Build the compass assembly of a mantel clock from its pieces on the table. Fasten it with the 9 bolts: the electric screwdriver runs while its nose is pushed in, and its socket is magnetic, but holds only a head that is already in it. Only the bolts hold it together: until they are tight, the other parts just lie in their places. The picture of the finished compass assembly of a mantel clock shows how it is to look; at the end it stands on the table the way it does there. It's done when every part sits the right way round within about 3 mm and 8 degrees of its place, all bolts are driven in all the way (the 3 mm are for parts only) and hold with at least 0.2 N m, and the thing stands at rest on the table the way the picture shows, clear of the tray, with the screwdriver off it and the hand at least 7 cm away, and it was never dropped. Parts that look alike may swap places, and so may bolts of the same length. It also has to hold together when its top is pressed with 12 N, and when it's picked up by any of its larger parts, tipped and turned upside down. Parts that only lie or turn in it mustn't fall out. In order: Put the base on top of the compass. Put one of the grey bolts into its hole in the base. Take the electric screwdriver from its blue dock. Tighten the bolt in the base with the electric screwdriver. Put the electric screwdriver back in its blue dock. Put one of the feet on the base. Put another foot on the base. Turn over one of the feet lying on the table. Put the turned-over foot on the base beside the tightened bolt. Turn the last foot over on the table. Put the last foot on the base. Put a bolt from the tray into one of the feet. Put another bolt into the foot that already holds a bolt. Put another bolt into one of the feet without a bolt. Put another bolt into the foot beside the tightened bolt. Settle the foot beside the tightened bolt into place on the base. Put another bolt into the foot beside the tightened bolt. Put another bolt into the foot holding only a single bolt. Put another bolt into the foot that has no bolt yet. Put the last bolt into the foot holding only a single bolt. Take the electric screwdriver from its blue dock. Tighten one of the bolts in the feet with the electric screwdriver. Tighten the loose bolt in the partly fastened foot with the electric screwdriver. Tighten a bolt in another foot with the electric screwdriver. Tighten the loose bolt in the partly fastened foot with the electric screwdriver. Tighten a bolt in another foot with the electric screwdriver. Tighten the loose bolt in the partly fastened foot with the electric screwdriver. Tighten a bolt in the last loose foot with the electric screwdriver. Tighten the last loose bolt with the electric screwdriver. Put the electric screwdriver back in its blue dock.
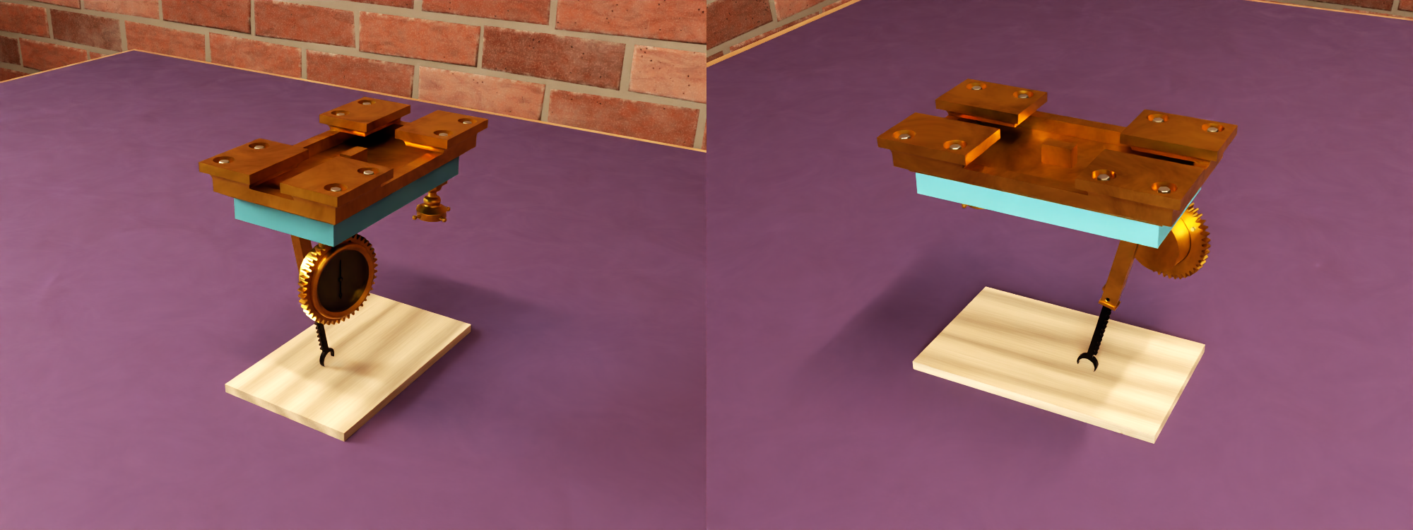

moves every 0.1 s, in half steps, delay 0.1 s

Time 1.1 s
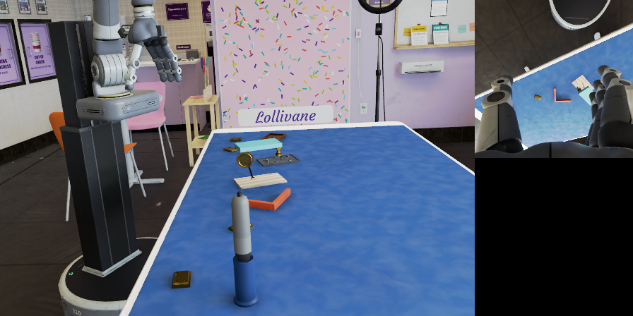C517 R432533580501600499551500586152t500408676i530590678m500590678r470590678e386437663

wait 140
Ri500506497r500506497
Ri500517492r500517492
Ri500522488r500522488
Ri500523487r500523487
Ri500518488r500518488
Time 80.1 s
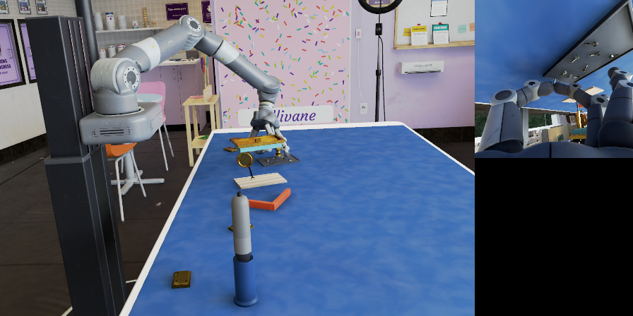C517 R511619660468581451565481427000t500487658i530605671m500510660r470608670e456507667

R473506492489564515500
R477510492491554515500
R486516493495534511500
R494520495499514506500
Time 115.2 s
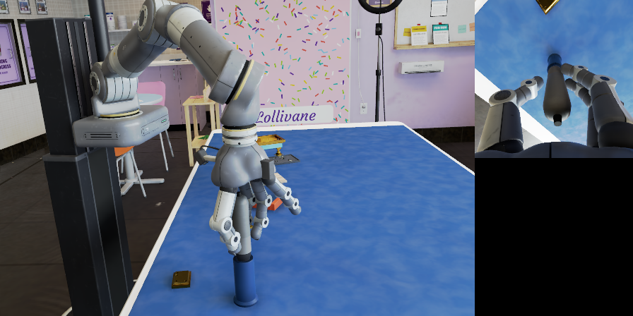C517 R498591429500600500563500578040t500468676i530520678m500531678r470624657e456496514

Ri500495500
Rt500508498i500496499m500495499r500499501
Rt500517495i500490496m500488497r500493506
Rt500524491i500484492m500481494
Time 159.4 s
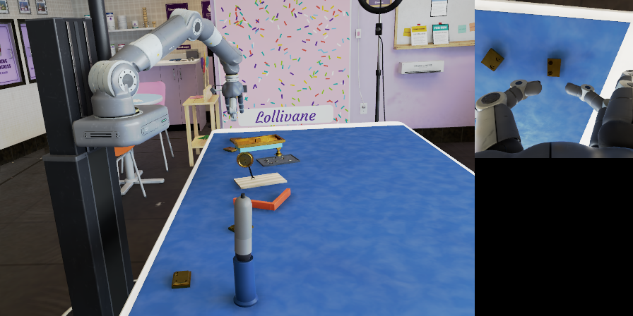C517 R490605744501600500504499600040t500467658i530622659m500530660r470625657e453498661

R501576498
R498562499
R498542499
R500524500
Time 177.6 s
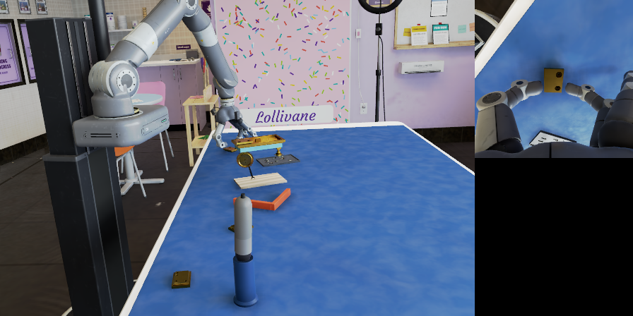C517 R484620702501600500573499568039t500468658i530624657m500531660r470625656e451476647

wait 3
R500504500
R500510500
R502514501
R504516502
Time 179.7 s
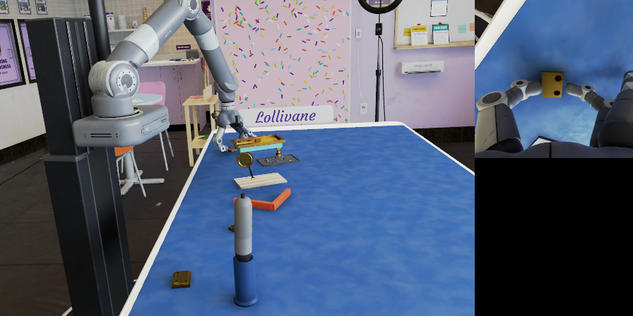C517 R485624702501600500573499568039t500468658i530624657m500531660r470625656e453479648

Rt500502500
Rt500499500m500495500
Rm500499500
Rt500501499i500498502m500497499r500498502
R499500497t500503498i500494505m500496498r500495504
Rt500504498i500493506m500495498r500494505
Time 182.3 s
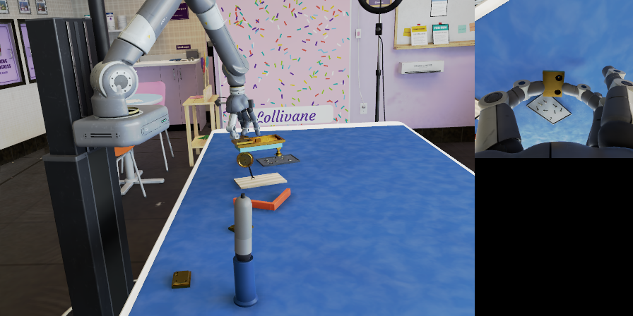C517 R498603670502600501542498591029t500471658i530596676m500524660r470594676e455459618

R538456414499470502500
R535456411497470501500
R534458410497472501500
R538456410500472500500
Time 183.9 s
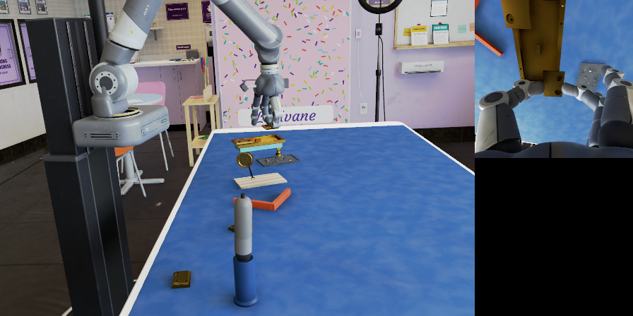C517 R523583611500600502473498596029t500471658i530595676m500524660r470594676e453451584

R500514500
hold
hold
hold
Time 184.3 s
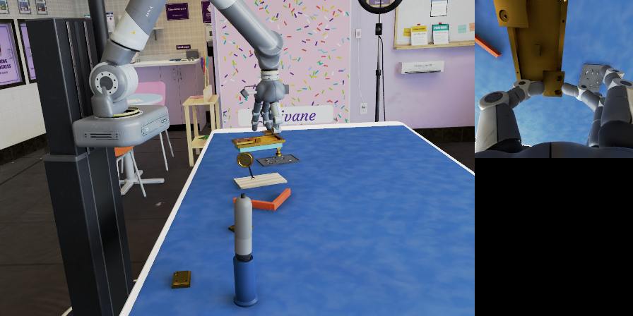C517 R523586611501600501473499596029t500471658i530595676m500524660r470594676e454451584

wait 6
Rm500491497
hold
hold
R500502500m500490496
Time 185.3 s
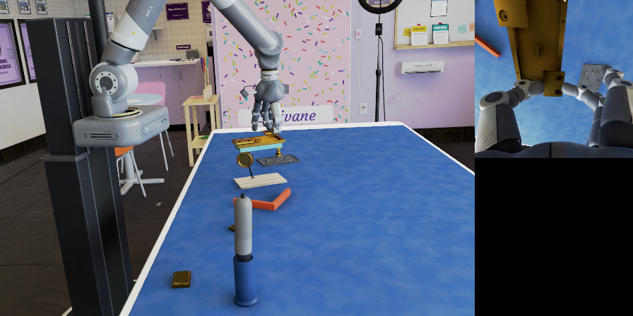C517 R523586611501600502473499596029t500472658i530595676m500524661r470594676e454451584

R500506500496500503500
R500508500m500490495
R500508500
hold
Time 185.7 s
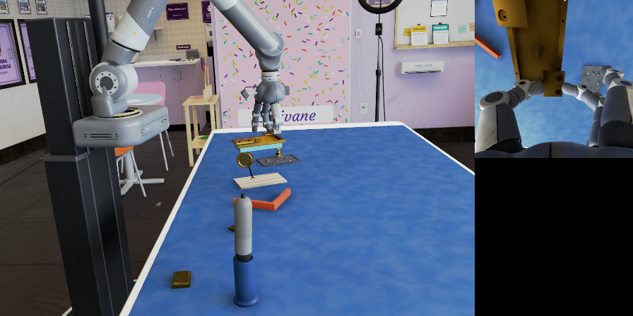C517 R523587611499600500473500596029t500472658i530595676m500524661r470594676e455452585

Rt500506497
hold
hold
hold
hold
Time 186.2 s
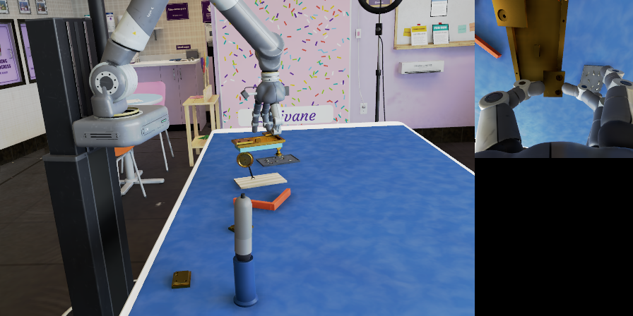C517 R523587611500600500473500596029t500472658i530595676m500525660r470594676e455452585

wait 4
R499494497
R497486496
R485480495
R468480492
R450488485501500503500
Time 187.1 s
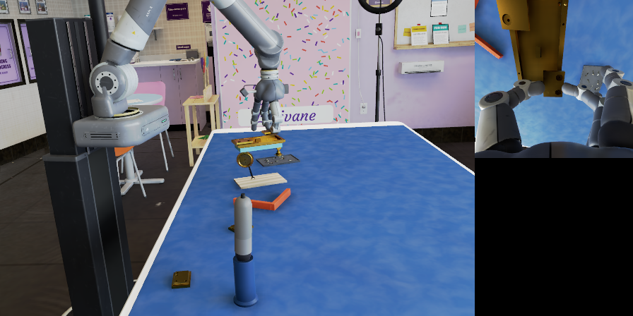C517 R521584610499600500473500596029t500472658i530595676m500524660r470594676e451450584

R434494480503500504500
R429498478503500504500
R427498481503500504500
R431500483
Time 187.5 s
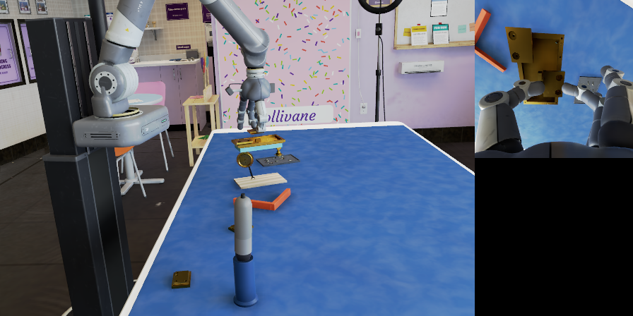C517 R506583606498600502473498596029t500472658i530595676m500524660r470594676e440444583

R437502484501500503500
R460508490
R486514496
hold
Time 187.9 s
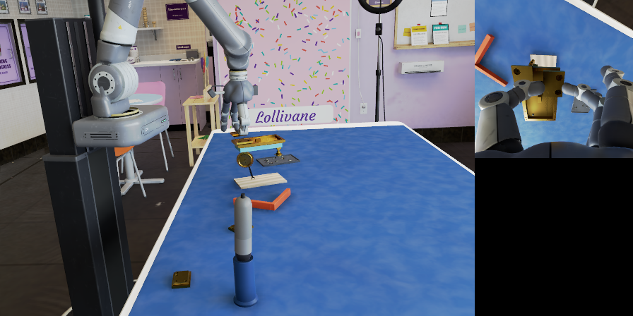C517 R495585603497600503473497596029t500472658i530595676m500524660r470594676e435442583

R500502500
hold
hold
R502500501
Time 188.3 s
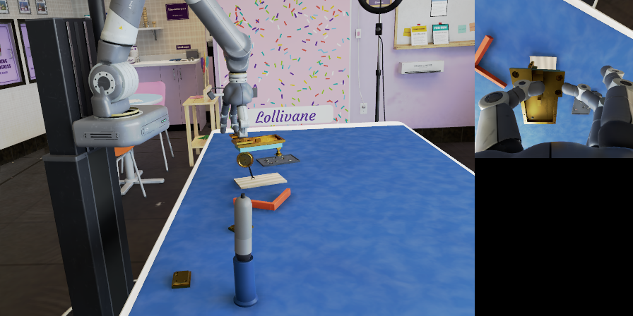C517 R495586604496600502473497596029t500472658i530595676m500524660r470594676e436443583

hold
hold
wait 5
R500500500
R499504497499500502500
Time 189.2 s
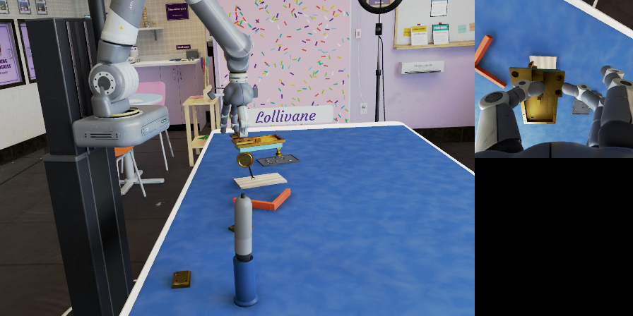C517 R495586604496600502473497596029t500472658i530595676m500524660r470594676e436443583

R499508497
R500510500
R499508502
hold
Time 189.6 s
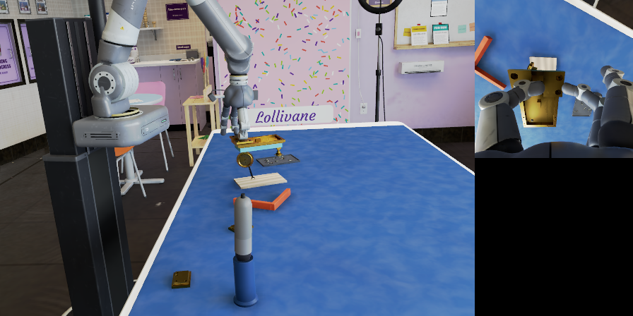C517 R495587603496600502473497596029t500472658i530595676m500524660r470594676e438443582

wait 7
R500502500t500505498m500491496
Rt500502499m500496498
R500502500497500501500t500499500m500501500
R500500500494500499500t500498500m500502500
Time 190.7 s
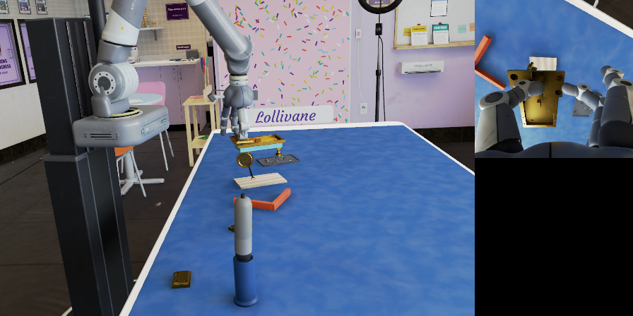C517 R495587603496600502473497596029t500472658i530595676m500525660r470594676e438443583

R499496502490500498500t500497500m500503500
hold
R500498500496500498500t500499500i500512494m500502500r500513494
Ri500519490r500517491
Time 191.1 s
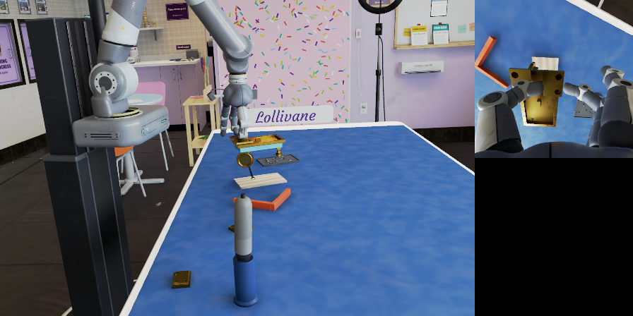C517 R495587604497600497473502596034t500469658i530595676m500527660r470594676e437443584

Ri500519489r500517490
R497500501i500514490r500515490
Rr500514489
R500500500i500507495r500511491
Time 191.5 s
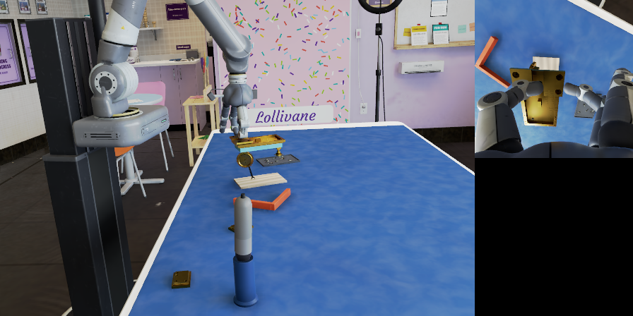C517 R495587603497600496473503596035t500469658i530614666m500528660r470616664e437443585

Ri500506495
hold
Ri500507494
hold
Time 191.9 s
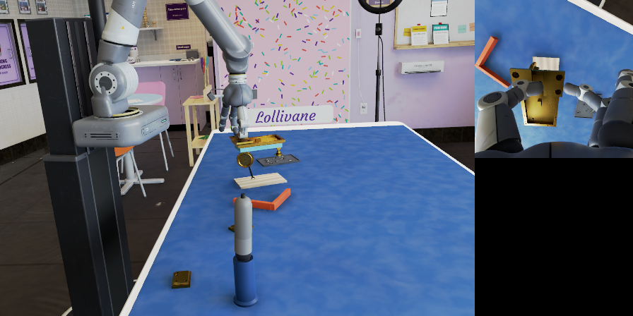C517 R495587603497600496473503596035t500469658i530619662m500528660r470619662e437443585

hold
hold
hold
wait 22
R500492500
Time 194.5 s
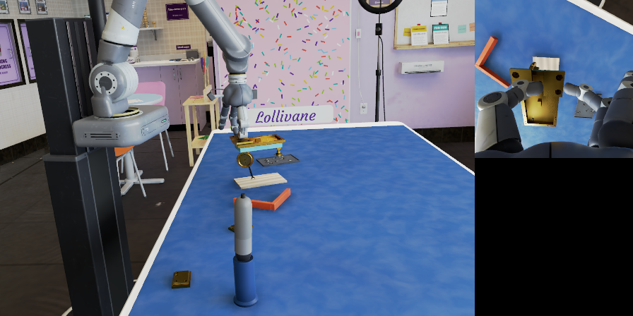C517 R495587603497600496473503596035t500469658i530625657m500528660r470619662e437443585

R498480499
R499460497
R500442496
R500432496
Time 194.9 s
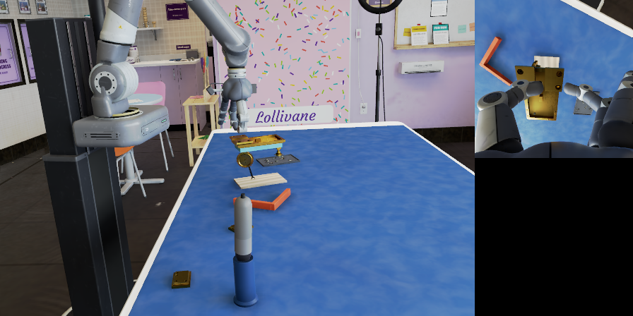C517 R495579603497600496473503596035t500469658i530625657m500528660r470619662e430441585

R500428500
R501428503
R500428500
R500438491501506503500
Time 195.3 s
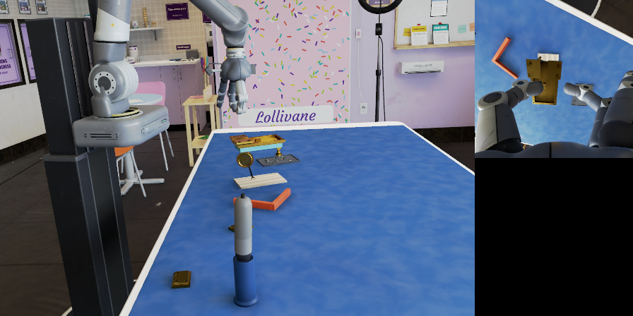C517 R495563603498600496473503596035t500469658i530625657m500528660r470619662e418438587

R500452482501516503500
R502486459502534501500
R501522432500556500500m500501500
R497544417502568501500
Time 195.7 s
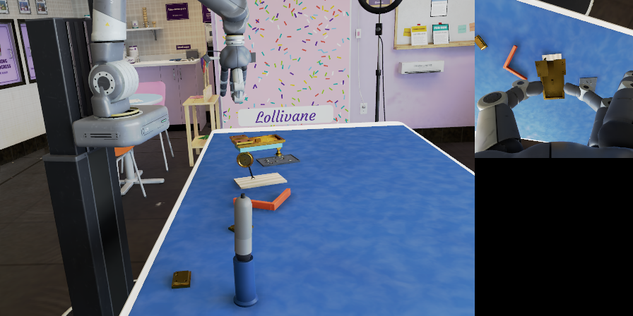C517 R495559594497600498499502600035t500469658i530625657m500528660r470619662e415438586

R494550413503572499500
R493550411501572498500
R490552407499572497500t500499500
R492554408499574497500
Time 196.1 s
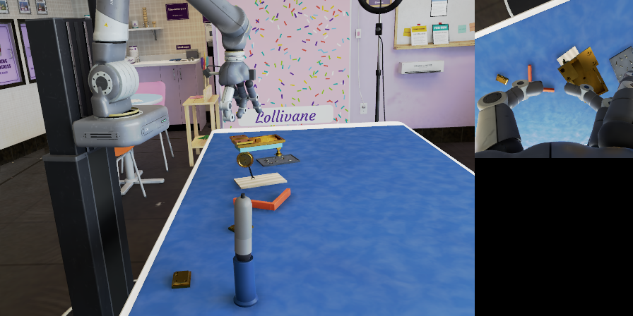C517 R493570574497600501552500585036t500469658i530625657m500529660r470619662e420438582

R491554410499574497500
R492550408499572497500
R490548407500572496500m500501500
R490548407497574496500
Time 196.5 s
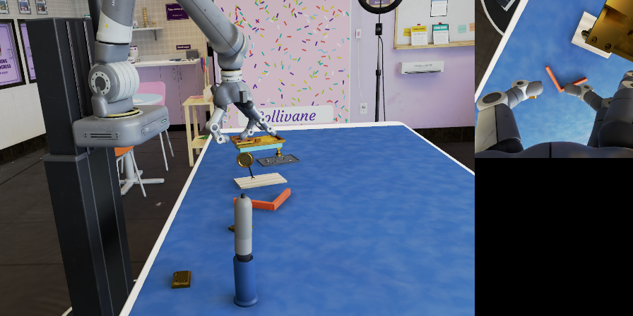C517 R492582554500600503590499543037t500469658i530625657m500529660r470619662e428441574

R491550410497574496500
R496554410497572496500
R497554408496572498500t500499500m500501500
R497554408496574498500
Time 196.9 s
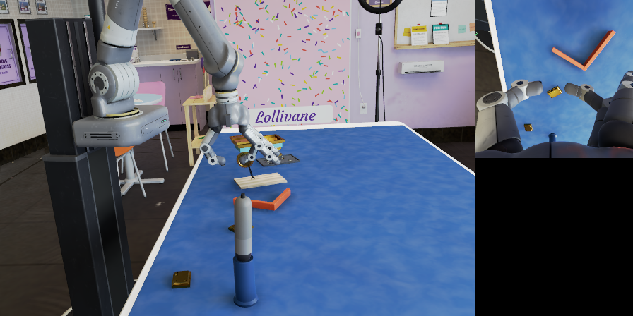C517 R490594534502600501599498487038t500469658i530625657m500530660r470619662e439446565

R499554409495574497500
R499552409495572497500
R500552411495568497500
R500552425496558498500
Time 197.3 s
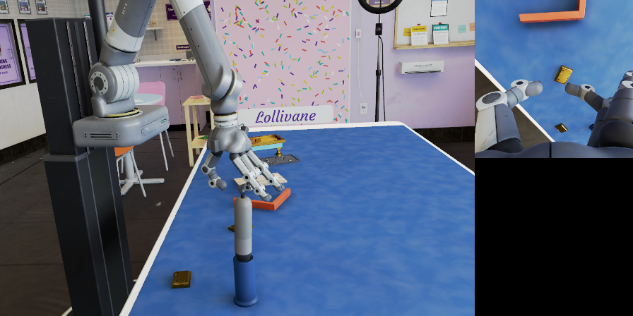C517 R489606514502600498577497436039t500468657i530625657m500530660r470619662e450455556

R499550445496544498500
R498548466496526498500
R498548486496510498500
R499540497
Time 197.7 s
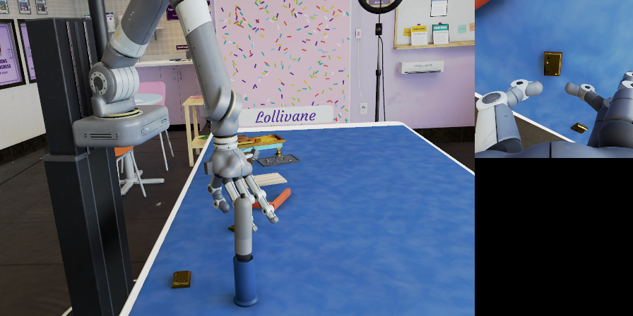C517 R489617505502600496560496420039t500468657i530625657m500530660r470619662e458463549

R499528502
R501514503
hold
hold
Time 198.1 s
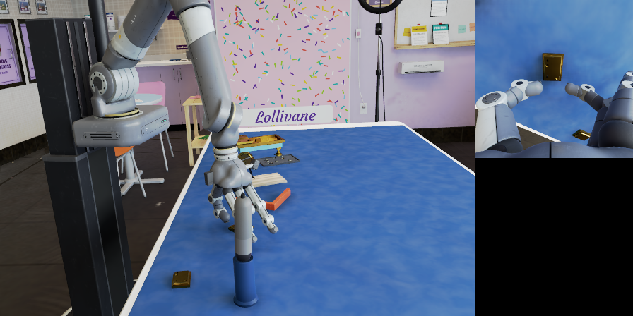C517 R489621505502600495561495421039t500468657i530625657m500530660r470619662e460465547

hold
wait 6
R500504500
R500510500
R499514502
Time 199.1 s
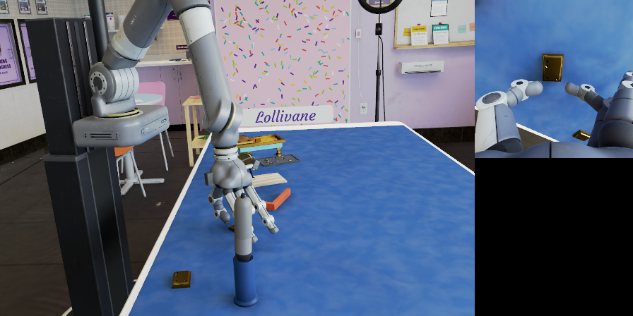C517 R489622506502600495561495421039t500468657i530625657m500530660r470619662e460466547

R499516502
R499516502
R499514502
R500510500
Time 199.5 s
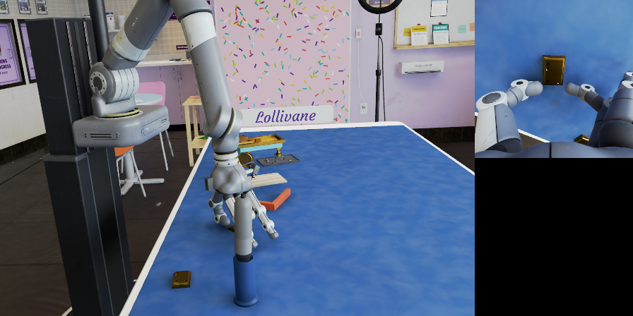C517 R489625506502600495561495421039t500468657i530625657m500530660r470619662e461468545

R500504500
hold
Rt500499501
hold
Rt500505501m500495500r500505495
hold
Rt500505500m500495500
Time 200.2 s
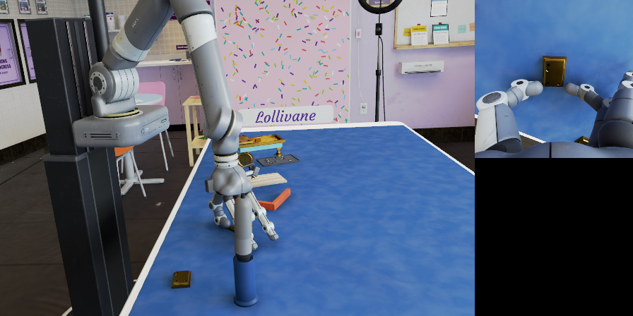C517 R489626506502600496561495421033t500470658i530625657m500527660r470619662e461468545

R500502500500502500500t500501500m500495500
Rt500499499m500498499
Rt500501499i500497503m500496498r500502498
Ri500492506r500498502
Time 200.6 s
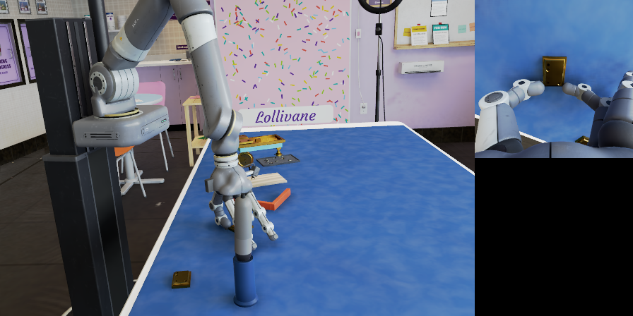C517 R489626506502600496560495420031t500471658i530624657m500525660r470619662e461468545

Rt500503499i500491508m500495498r500496503
Ri500492506r500496503
Ri500492506r500496503
Ri500492506r500494504
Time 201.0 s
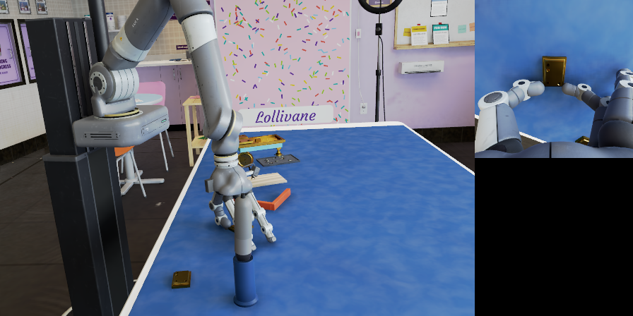C517 R489626506502600495560495420030t500471657i530614666m500525659r470614666e461468545

Ri500492505
Ri500495503
R500500500i500497502r500496502
R502498501i500495503m500496499r500495503
R502496501r500495503
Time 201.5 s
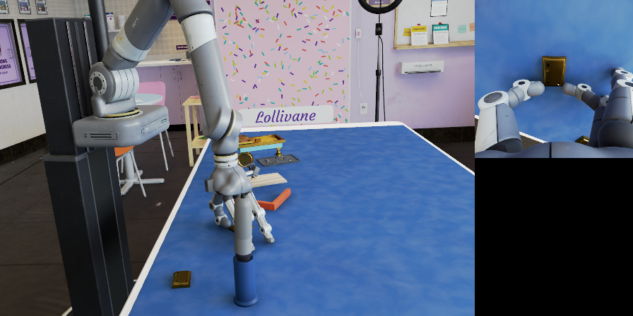C517 R489625506502600495560495420030t500471658i530609669m500524660r470608669e461468545

R504490502t500503499i500496502m500495499r500494503
R504484502t500504499i500496502
R505480504i500497502m500495498r500496502
R507476508i500496502r500497501
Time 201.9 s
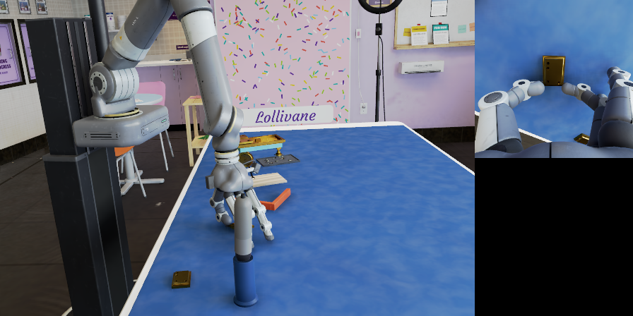C517 R490622507502600495560495420029t500471658i530604672m500524660r470602673e461466547

R512474508
R514474509i500498500
R517476510i500499500
R522478515
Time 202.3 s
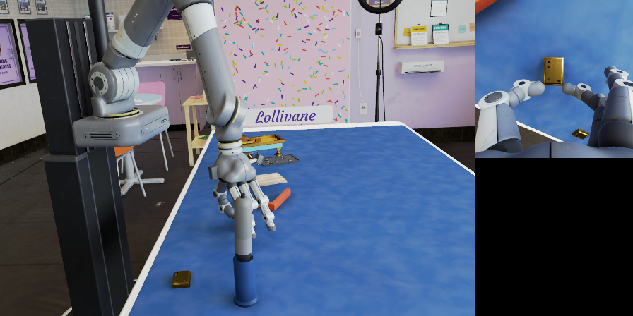C517 R493617509502600496560495420029t500472658i530600673m500524660r470600673e460463552

R525482518
R525488518
R525492516
R525496516
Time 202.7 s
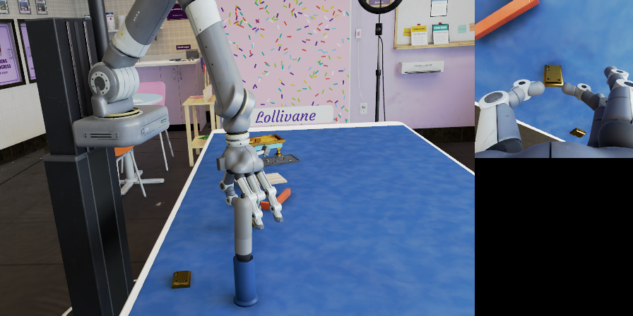C517 R498613512502600496560495420029t500472658i530600673m500524660r470600673e461462556

R525500516
R525502518
R525508518
R525512518
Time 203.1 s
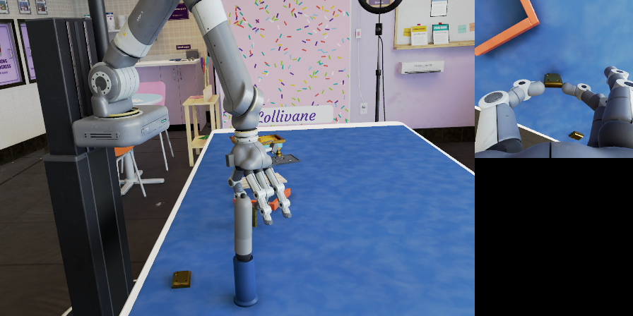C517 R504614517502600495560495420030t500472658i530600673m500525660r470600673e464463559

R522518519m500494498
R518522517
R517526515
R514528513
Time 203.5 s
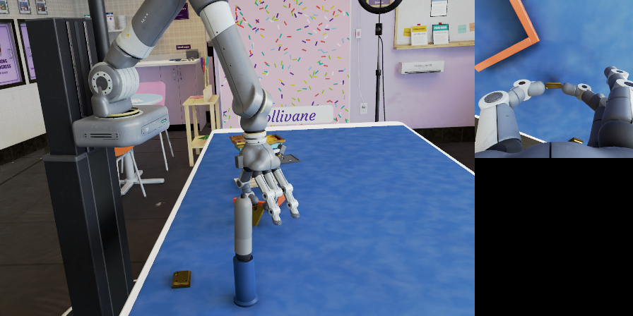C517 R509617521502600495560495420030t500472658i530600673m500525660r470600673e468466561

R509528509
R509524509
R508520506
R506518505
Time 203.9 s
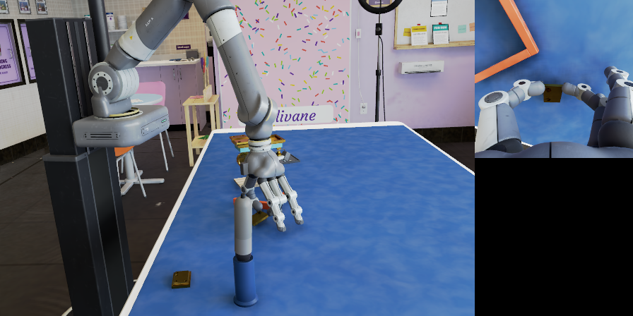C517 R511622522502600496560495420029t500472658i530600673m500525660r470600673e471470561

R505514503
R504510502501500498500
hold
hold
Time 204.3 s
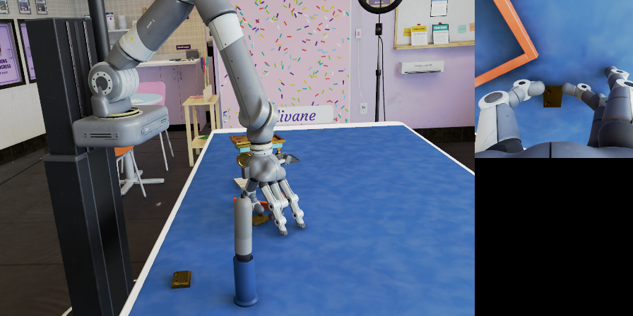C517 R511624523503600496560495420029t500472658i530600673m500525660r470600673e472471560

hold
Rt500503499
R502506501t500502499m500496498
Rt500501500m500498500
Rt500499500m500501500
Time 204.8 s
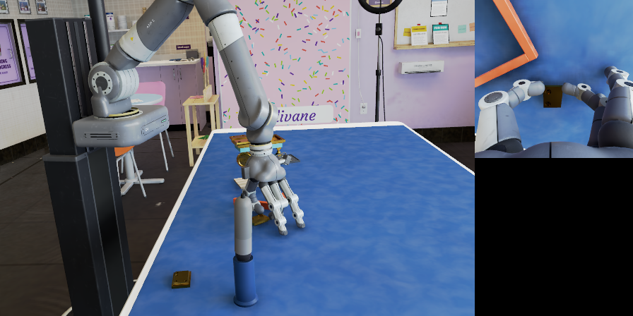C517 R512624523503600496560495420030t500471658i530600673m500524660r470600673e472471560

Rt500498500m500502500
Rt500496500m500504500
Rt500495500m500505500
Rt500497500
